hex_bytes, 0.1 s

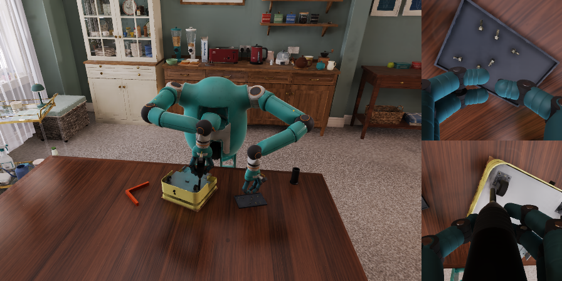R -41 727 1095, -7 100 7, -100 -7 1, 22, tips 0 -20 145, 12 21 147, -12 17 146. L 210 876 1133, -1 100 0, -76 -1 -65, 6, tips 0 12 129, 12 -11 131, -12 -11 131. Base. Camera 922, 0 46 89, 100 -1 0

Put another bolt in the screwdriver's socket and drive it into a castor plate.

800800800800800800F11800800800800800800800800800800800800800800800F48800800800800800800800800800800800800
